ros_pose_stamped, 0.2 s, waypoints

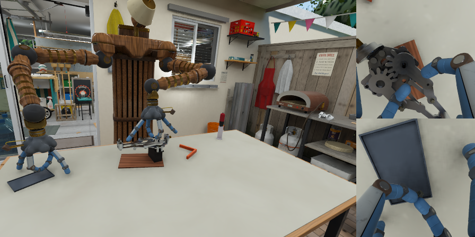R 624 -526 23, 0 0 -100, -91 41 0, 0, tips 0 -8 163, 119 0 176, 0 9 163, -118 0 176. L 666 8 160, 18 4 -98, 95 25 19, 34, tips 0 27 163, 144 0 160, 0 -27 163, -146 0 158. Base. Camera 1549 -221 540, -89 36 -27, 36 93 7
right_pose: {position: {x: 0.6240, y: -0.5258, z: 0.0228}, orientation: {x: -0.544, y: 0.839, z: 0.002, w: 0.001}}
right_gripper: {position: 0.0000}
right_thumb: {thumb_x: 0.0000, thumb_y: -0.0083, thumb_z: 0.1630}
right_index: {index_x: 0.1192, index_y: -0.0004, index_z: 0.1755}
right_middle: {middle_x: 0.0001, middle_y: 0.0093, middle_z: 0.1630}
right_ring: {ring_x: -0.1183, ring_y: 0.0004, ring_z: 0.1758}
left_pose: {position: {x: 0.6662, y: 0.0082, z: 0.1601}, orientation: {x: 0.609, y: 0.788, z: 0.072, w: 0.060}}
left_gripper: {position: 0.0345}
left_thumb: {thumb_x: 0.0000, thumb_y: 0.0270, thumb_z: 0.1627}
left_index: {index_x: 0.1436, index_y: -0.0004, index_z: 0.1598}
left_middle: {middle_x: 0.0000, middle_y: -0.0271, middle_z: 0.1629}
left_ring: {ring_x: -0.1457, ring_y: 0.0002, ring_z: 0.1577}
base: {forward: 0.0000, left: 0.0000, turn_left: 0.000}

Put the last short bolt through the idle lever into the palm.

right_pose: {position: {x: 0.6239, y: -0.5260, z: 0.0268}, orientation: {x: -0.544, y: 0.839, z: 0.002, w: 0.001}}
right_thumb: {thumb_x: 0.0000, thumb_y: 0.0000, thumb_z: 0.1560}
right_index: {index_x: 0.1167, index_y: -0.0004, index_z: 0.1765}
right_middle: {middle_x: 0.0001, middle_y: -0.0041, middle_z: 0.1523}
right_ring: {ring_x: -0.1170, ring_y: 0.0004, ring_z: 0.1763}
left_pose: {position: {x: 0.6664, y: 0.0082, z: 0.1600}, orientation: {x: 0.609, y: 0.788, z: 0.072, w: 0.060}}
left_gripper: {position: 0.0349}
left_thumb: {thumb_x: 0.0000, thumb_y: 0.0264, thumb_z: 0.1624}
left_index: {index_x: 0.1459, index_y: -0.0004, index_z: 0.1575}
left_middle: {middle_x: -0.0003, middle_y: -0.0275, middle_z: 0.1627}
left_ring: {ring_x: -0.1460, ring_y: 0.0002, ring_z: 0.1579}
base: {forward: -0.0001, left: 0.0000, turn_left: 0.001}
